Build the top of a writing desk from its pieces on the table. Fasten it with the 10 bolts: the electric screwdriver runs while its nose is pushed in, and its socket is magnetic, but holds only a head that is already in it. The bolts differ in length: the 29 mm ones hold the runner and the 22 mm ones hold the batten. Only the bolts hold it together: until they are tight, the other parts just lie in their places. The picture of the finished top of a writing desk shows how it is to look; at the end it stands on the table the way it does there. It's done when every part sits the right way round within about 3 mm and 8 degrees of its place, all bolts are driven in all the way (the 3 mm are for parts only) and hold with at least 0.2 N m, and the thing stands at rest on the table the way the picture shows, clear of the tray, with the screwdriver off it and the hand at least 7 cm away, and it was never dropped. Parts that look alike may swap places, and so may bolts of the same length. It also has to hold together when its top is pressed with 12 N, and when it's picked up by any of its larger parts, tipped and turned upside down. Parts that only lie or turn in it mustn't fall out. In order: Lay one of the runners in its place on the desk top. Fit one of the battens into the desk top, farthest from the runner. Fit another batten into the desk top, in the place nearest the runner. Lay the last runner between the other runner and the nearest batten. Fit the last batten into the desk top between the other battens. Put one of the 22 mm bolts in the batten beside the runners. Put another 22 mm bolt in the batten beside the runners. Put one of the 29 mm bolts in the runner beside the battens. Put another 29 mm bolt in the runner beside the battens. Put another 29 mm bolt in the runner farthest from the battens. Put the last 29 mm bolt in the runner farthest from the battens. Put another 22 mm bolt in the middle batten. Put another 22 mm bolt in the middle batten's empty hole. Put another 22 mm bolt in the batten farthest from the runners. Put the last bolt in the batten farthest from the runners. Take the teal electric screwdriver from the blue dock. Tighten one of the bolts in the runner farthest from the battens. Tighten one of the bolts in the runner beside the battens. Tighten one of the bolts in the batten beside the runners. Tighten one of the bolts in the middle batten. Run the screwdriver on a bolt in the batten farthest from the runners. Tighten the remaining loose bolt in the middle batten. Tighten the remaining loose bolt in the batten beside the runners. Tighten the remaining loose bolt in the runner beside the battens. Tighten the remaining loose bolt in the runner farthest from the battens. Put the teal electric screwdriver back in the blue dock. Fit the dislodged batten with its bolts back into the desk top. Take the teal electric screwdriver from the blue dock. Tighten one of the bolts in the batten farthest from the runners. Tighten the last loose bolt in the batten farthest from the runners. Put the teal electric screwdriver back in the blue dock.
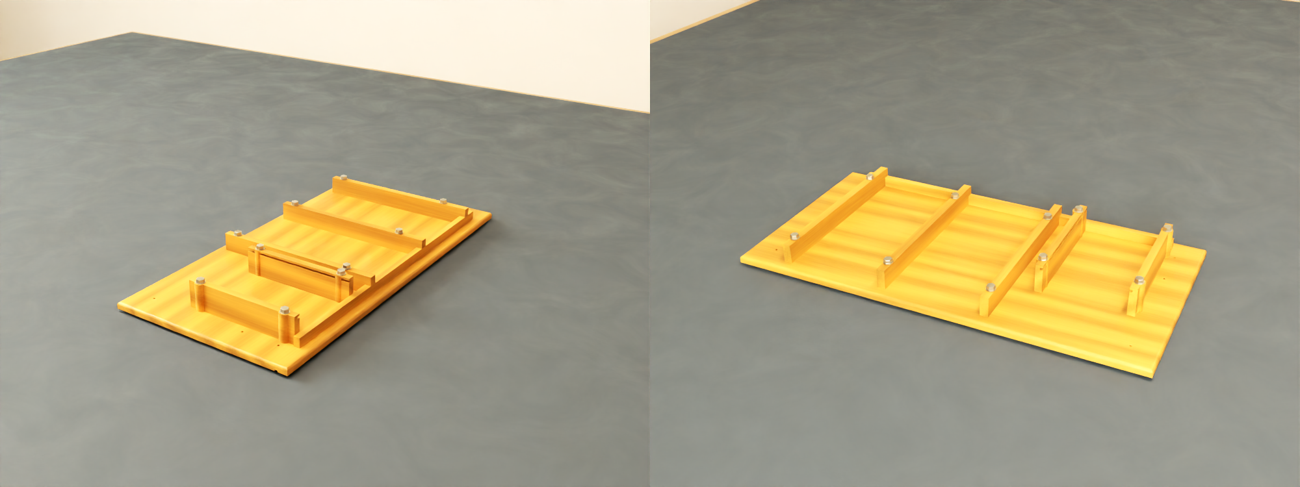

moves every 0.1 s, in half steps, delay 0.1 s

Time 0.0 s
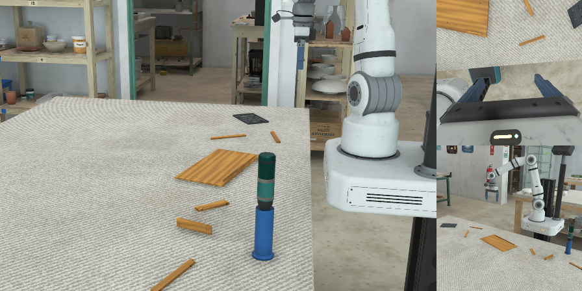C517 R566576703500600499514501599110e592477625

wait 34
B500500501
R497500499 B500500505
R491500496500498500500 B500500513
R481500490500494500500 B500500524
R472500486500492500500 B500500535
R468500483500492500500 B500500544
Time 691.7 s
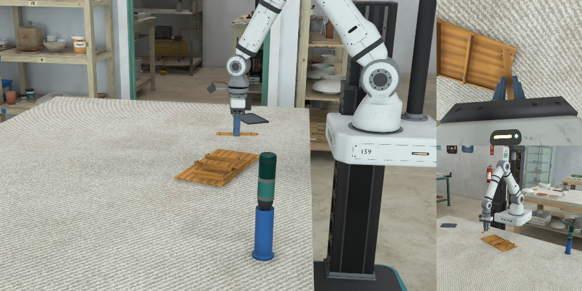C517 R515632690500600499499501600014e563494677

R500500504 B502496504
R502500508 B503496504
R501500511 B505496504
R501500511 B506496504
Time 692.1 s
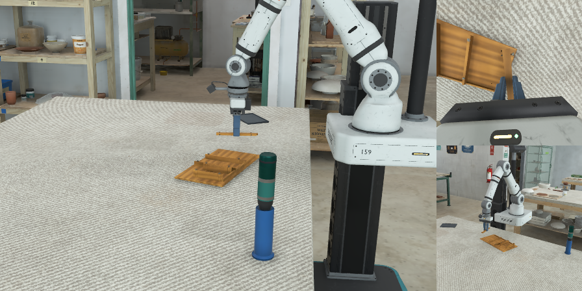C517 R515632690500600499499501600014e563494677

R500500512 B506496504
R502500515 B507496504
R503498517 B508496504
R503498517 B509496504
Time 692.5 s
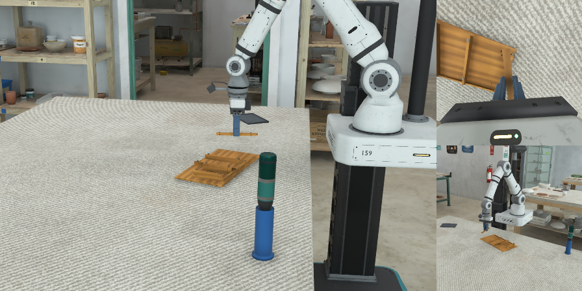C517 R514633690500600499499501600014e563494676

R500500521 B510496504
R502500524 B511496504
R502500524 B512496504
R502498524 B513496504
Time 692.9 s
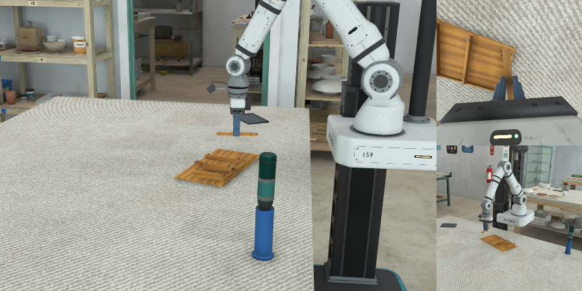C517 R515632690500600499499501600014e563494673

R501500527 B513496504
R502500529 B514496504
R503500530 B515496504
R502500529 B515496504
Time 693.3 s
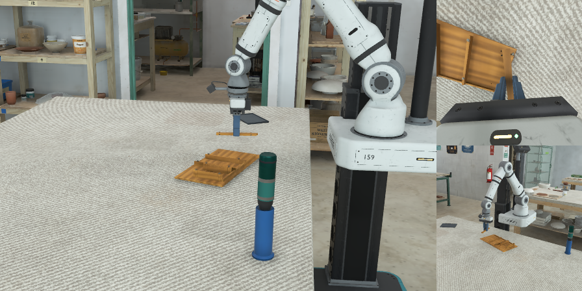C517 R514632690500600499499501600014e563495671

R503500530 B516496504
R504500532 B516496504
R504498532 B516496504
R502500533 B517497504
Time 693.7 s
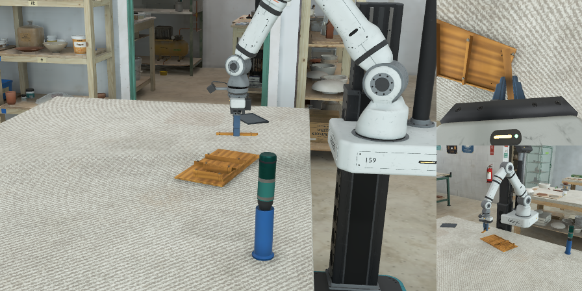C517 R514632690500600499499501600014e563496668

R502500533 B517497504
R502500533502500499500 B517497504
R503498535 B518497504
R503500535 B518497504
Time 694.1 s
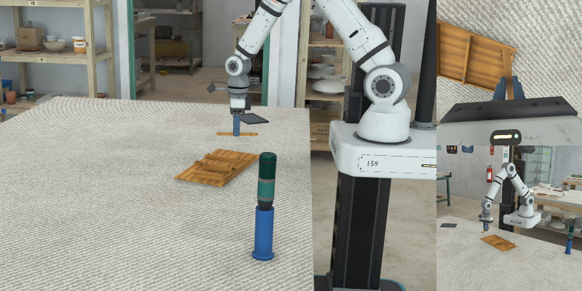C517 R514632690500600499499501600014e563497665

R503500535 B517497504
R503500535 B517497504
R503500535 B517497504
R501498531 B517497504
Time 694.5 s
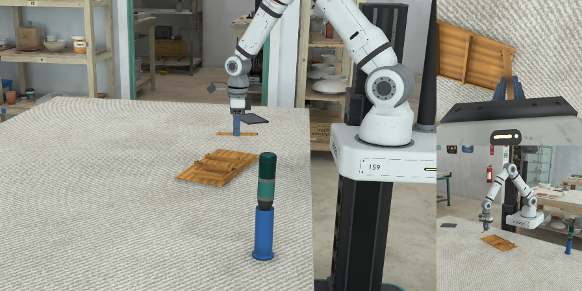C517 R515632690500600499499501600014e562498660

R502500533 B517497504
R504500532 B517497504
R503500530 B516497504
R503500530 B515497504
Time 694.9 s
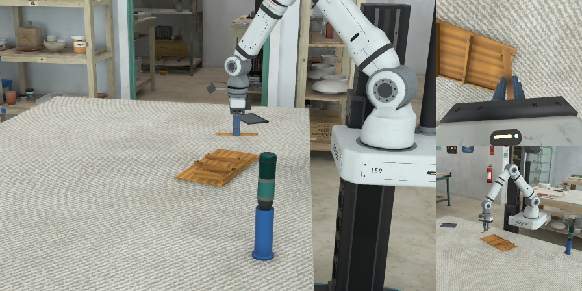C517 R515632689500600500499500600014e562500657

R503500530 B515497504
R502498529 B514497503
R503498526 B513497503
R503500526 B513497503
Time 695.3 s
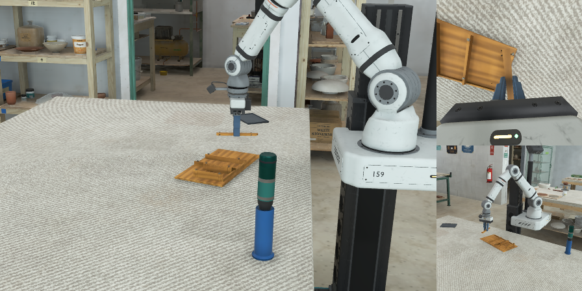C517 R515632689500600500499500600014e562501654

R502500524 B513497503
R503500521 B511497503
R502500520 B510497503
R502500520 B510497503
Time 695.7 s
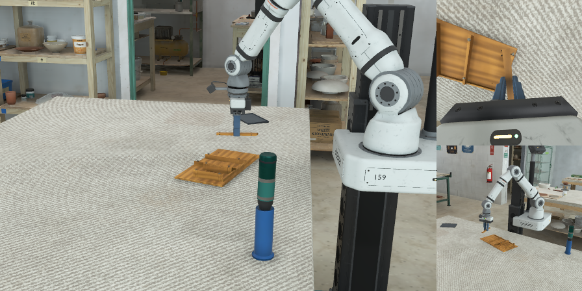C517 R515632689500600500499500600014e562502652

R502500515 B509497503
R502500515500502500500 B508497503
R502500515 B507497503
R500498512 B505497503
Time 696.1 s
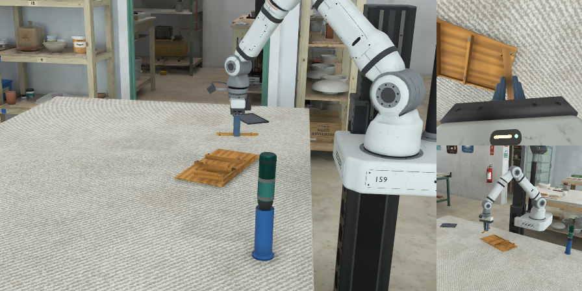C517 R515633689501600499500501600014e562503650

R499498507 B504497503
R501500506 B504497503
R502500503
hold
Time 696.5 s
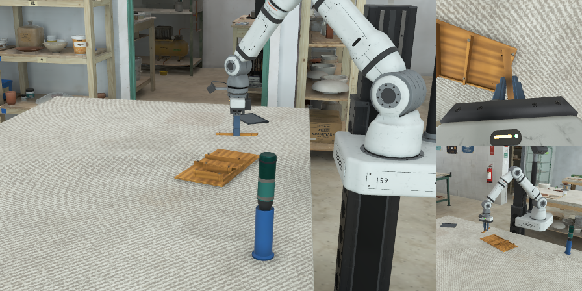C517 R515632689500600499500501600014e562504649

R498500505500498500500
R497500502 B500497501
R496500497 B500497498
R497500495500498500500 B500497494
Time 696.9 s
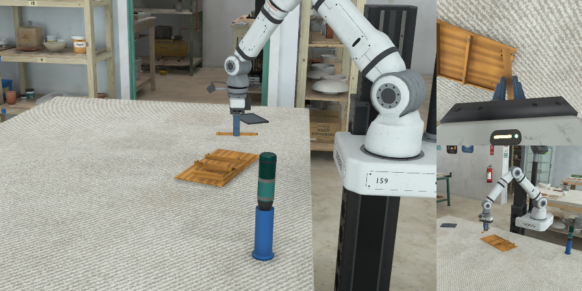C517 R514632690500600500499500600014e562504649

R497500495 B500497488
R496498493 B500497482
R496498493 B500498476
R495500491500498500500 B500498472
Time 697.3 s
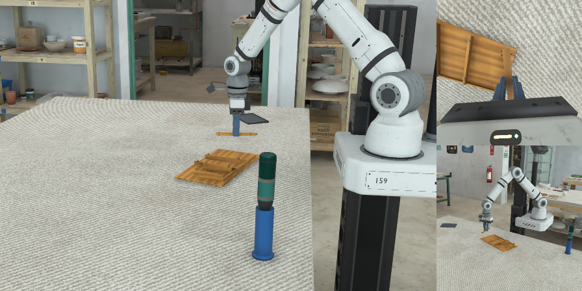C517 R515632690500600500500500600014e562504649

R490500487500496500500 B500499470
R487500480500494500500 B500499469
R483500473500492500500 B500500469
R482500471500492500500 B500501467
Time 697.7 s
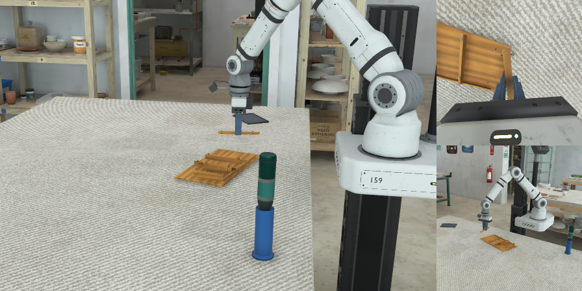C517 R516632693501600500503500600014e562504650

R481500469500492500500 B500501467
R481500469500492500500 B499502466
R481500469498492501500 B500503467
R480500472498492501500 B500503467
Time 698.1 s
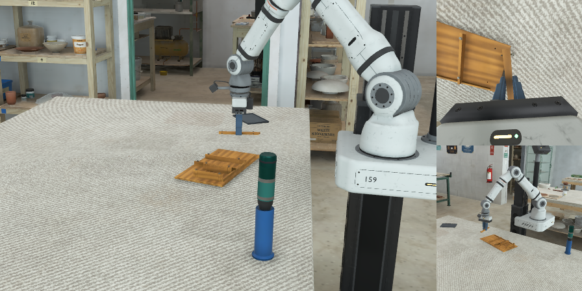C517 R517632693501600500503500600014e561503651

R479500470500492500500 B500504468
R482500471500492500500 B499505469
R483500473500492500500 B500505472
R483498473500492500500 B500506476
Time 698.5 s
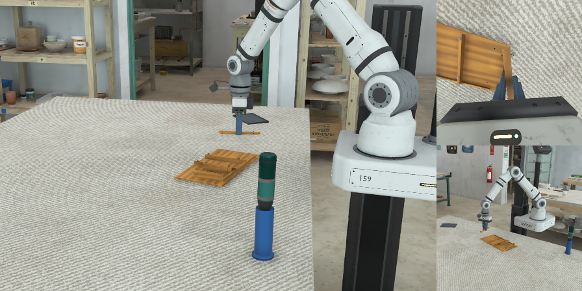C517 R517632693500600499503501600014e561503651

R484498475500492500500 B500507479
R487500477500494500500 B500507482
R489502481500496500500 B500507486
R490500483500496500500
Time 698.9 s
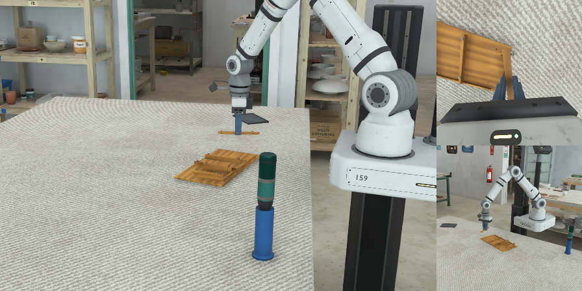C517 R516632692500600499502501600014e560502651

R492500486500496500500
R494500490
R495500491500498500500
hold
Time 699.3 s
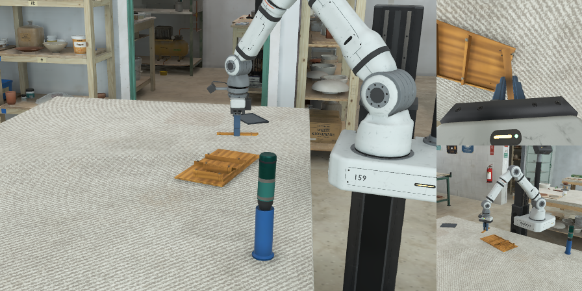C517 R515632690501600500500500600014e559502650

R498500497
hold
hold
R501498497500498500500
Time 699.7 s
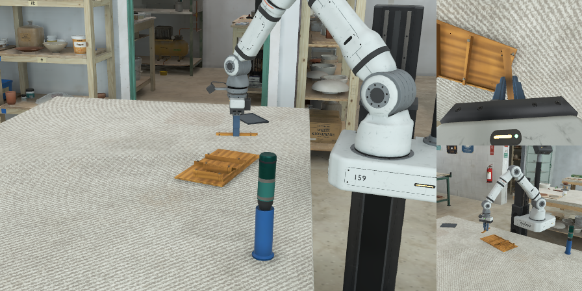C517 R514632689501600500500500600014e559501649

hold
R500500500500500500500 B500500500
hold
hold
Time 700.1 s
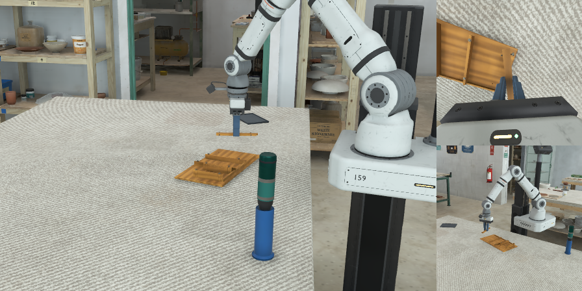C517 R514632689501600499499501600014e559501649

hold
hold
hold
hold
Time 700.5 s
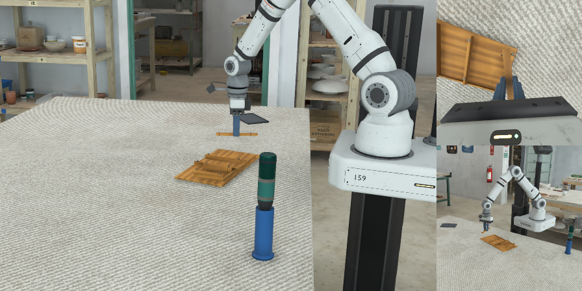C517 R514632689501600499499501600014e559501649

hold
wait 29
R502498499500504500500
R503498496501510497500
R506496494504522495500
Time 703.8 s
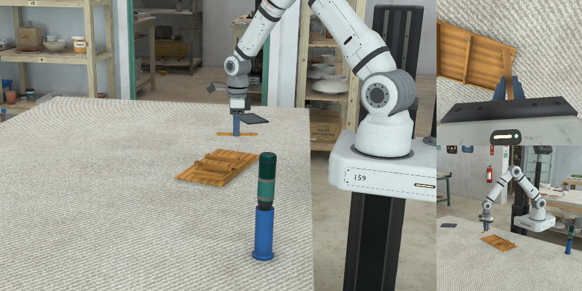C517 R514632689501600499500501600014e559501649

R507496492505534493500
R509496488506546490500
R511496487507554487500
R513496486508560486500
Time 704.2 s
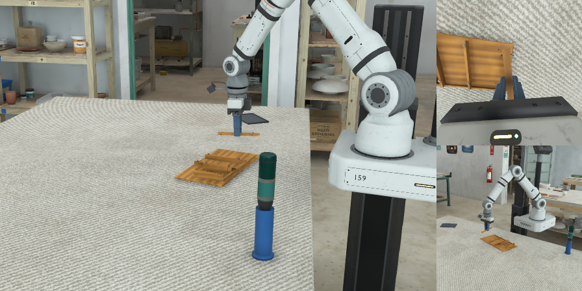C517 R516632688506600502524497597014e558501647

R515494485509562488500
R516496484509562488500
R516496484508562486500
R515500485508562486500
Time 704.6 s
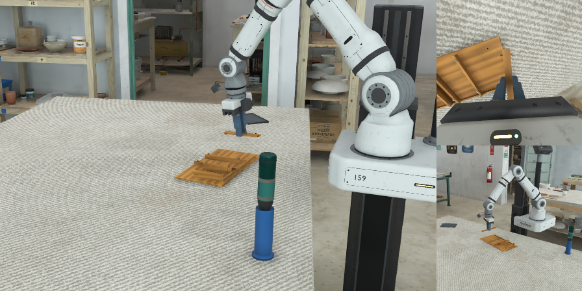C517 R519631684518598503567486573014e556501645

R515502482508562486500
R517506481507562487500
R516512480507562487500
R514514481508562486500
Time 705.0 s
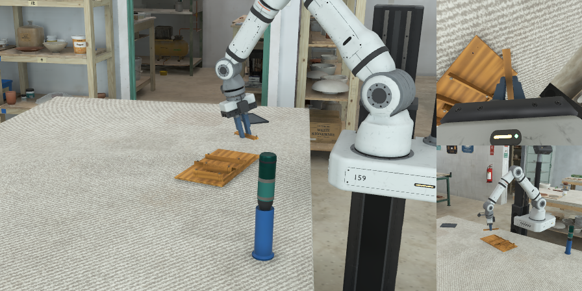C517 R521632682527596499588476541014e554502645

R514514481508562486500
R514514481508560486500
R514516483508558489500
R510516485508552489500
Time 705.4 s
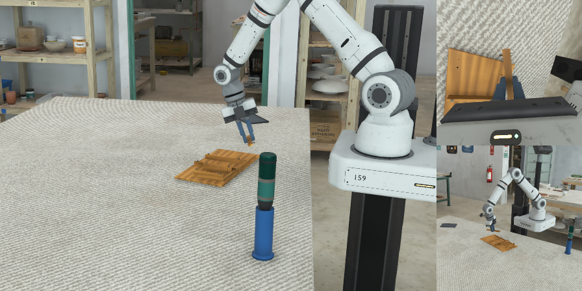C517 R525635678535593490593464491014e551506648

R509518488506542490500
R506520490503530494500
R503520494501518497500
R501516497502508499500
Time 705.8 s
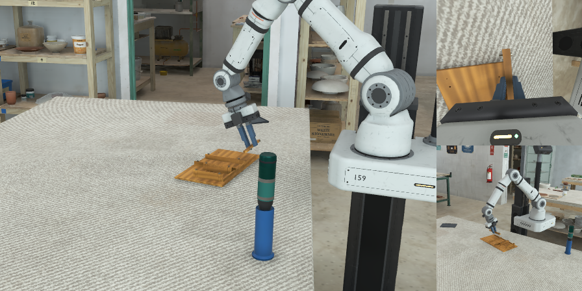C517 R527639676537592483584460465014e549509650

R500512500
R499506498
hold
hold
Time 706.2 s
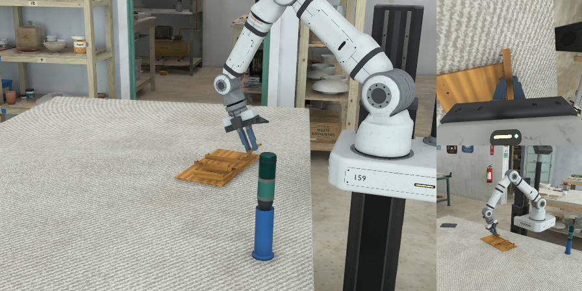C517 R527642676536592483584460463014e549510651

hold
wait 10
R500504500
R500508500
R500510500
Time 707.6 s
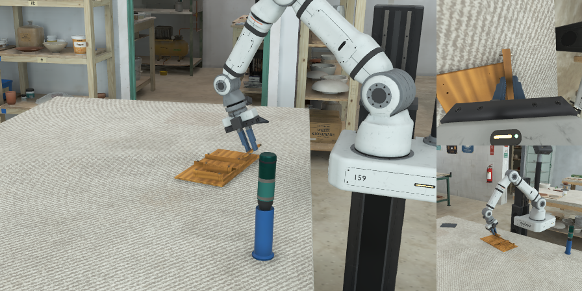C517 R527642675536592483584460463014e548511651

R500512500
R500512500
R499508503
R499504503
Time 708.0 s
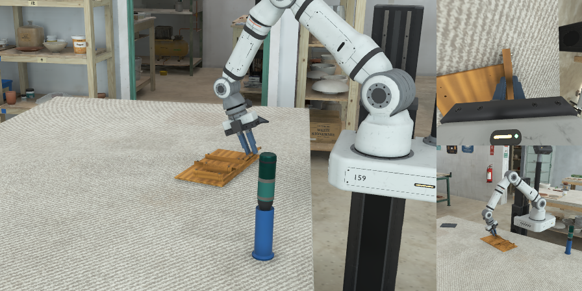C517 R527645676536592483584460463014e547512652

R501502502500500500513
hold
R501500502
hold
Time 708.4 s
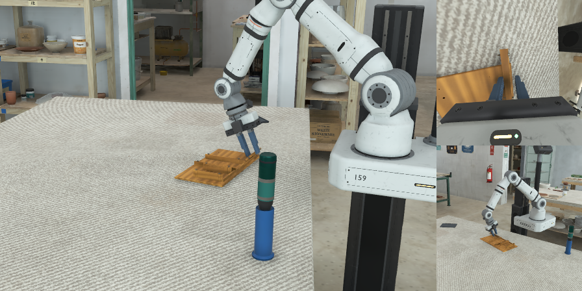C517 R527644676537591483584460463026e548513652

hold
hold
R497502504
hold
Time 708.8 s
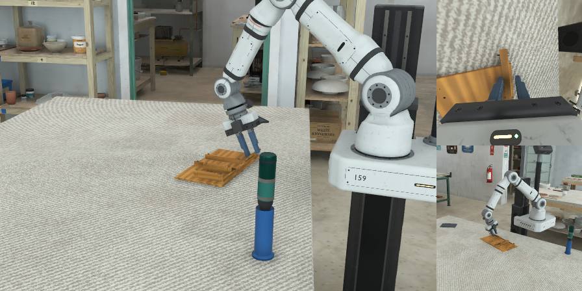C517 R527644676537591483583459463026e548513652

R499500503
R500500500
R502500499501500502507
R503502496505500509500
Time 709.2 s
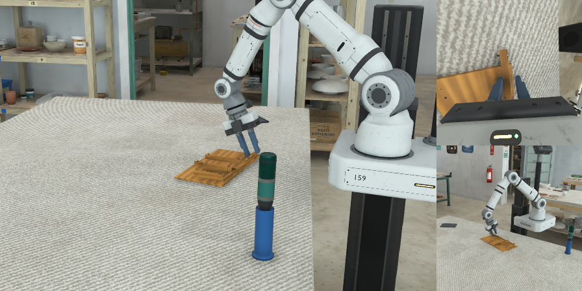C517 R527644676536592483584460463027e548512652

R503502496507500517500
R499504498512500525500
R498506501515500531500
R500504500515500535500
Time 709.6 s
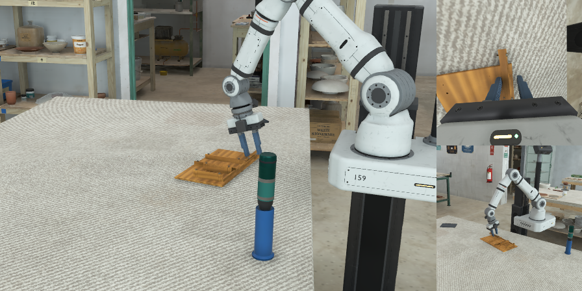C517 R527645676520598491589478460034e553506650

R502502499514500533500
R500500500512500525500
R500500500508500518500
hold
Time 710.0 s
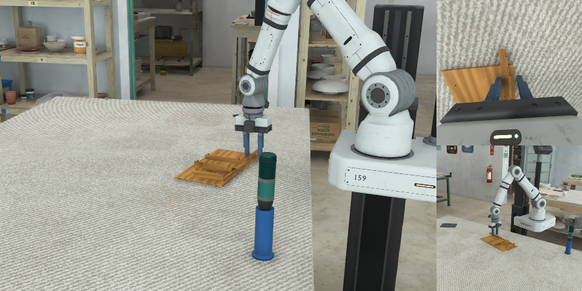C517 R527645676501600499591499459034e558501648

R500500500502500503500
hold
hold
hold
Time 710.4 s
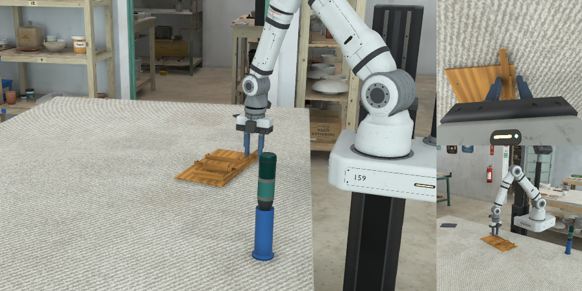C517 R527645676499600500591501460034e558501648

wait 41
R500502500500500500494
R499504498
hold
R499502498
R500502500500502500497
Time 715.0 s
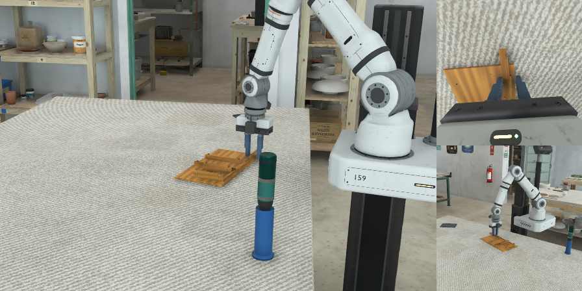C517 R527646676499600500591501459028e558501648

hold
R500500500500500500500
R500500500500498500496
hold
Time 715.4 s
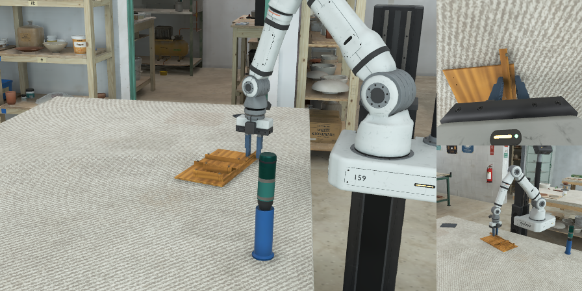C517 R527646676499600500591501459025e558501648

hold
R500500500500502500496
hold
R500500500500500500500
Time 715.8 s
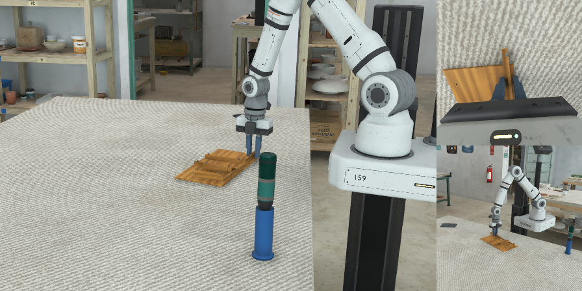C517 R527646676499600500591501459017e558501648

R500500500500498500497
hold
hold
R500498500500502500496
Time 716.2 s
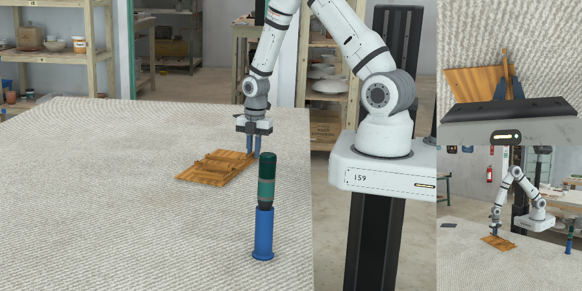C517 R527646676499600500591501459014e558501648

hold
R502498499500500500500
hold
hold
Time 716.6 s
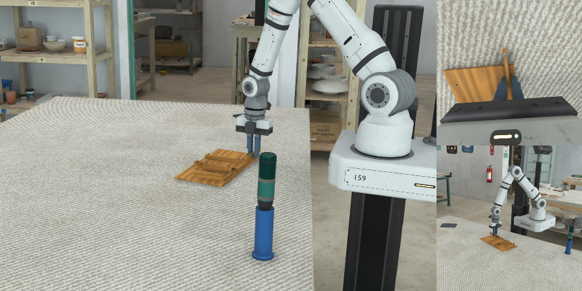C517 R527646676499600500591501459011e558501648

hold
hold
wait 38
R500500500500500500508
hold
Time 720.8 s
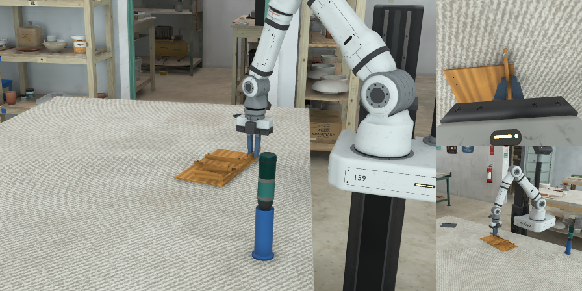C517 R527646676499600500591501459011e558501648

hold
hold
hold
R500496500
R500494500
